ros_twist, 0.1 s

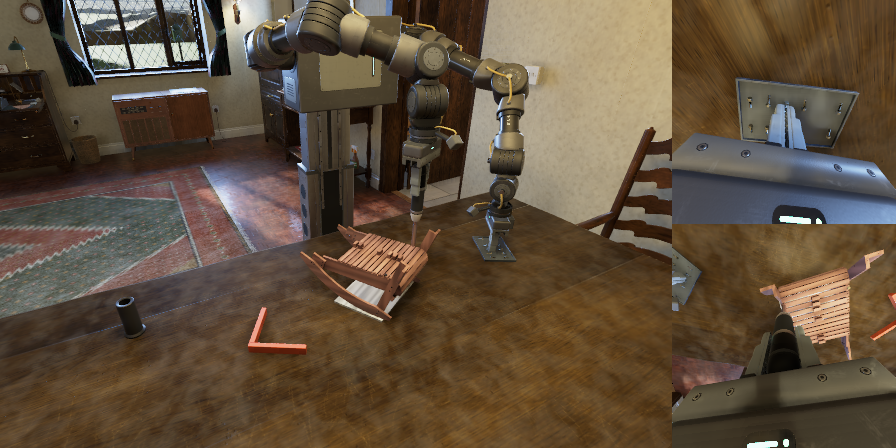R 571 -25 295, 0 0 -100, 50 -87 0, 31. L 532 309 15, 0 0 -100, -83 55 0, 2. Base. Camera 1287 -552 657, -81 34 -47, 40 92 -2

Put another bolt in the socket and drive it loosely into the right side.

right_twist: {linear: {x: 0.000, y: 0.000, z: 0.000}, angular: {x: 0.00, y: 0.00, z: 0.00}}
right_gripper: {position: 0.000}
left_twist: {linear: {x: 0.000, y: 0.000, z: 0.020}, angular: {x: 0.00, y: 0.00, z: 0.00}}
left_gripper: {position: 0.000}
cmd_vel: {linear: {x: 0.000, y: 0.000}, angular: {z: 0.00}}
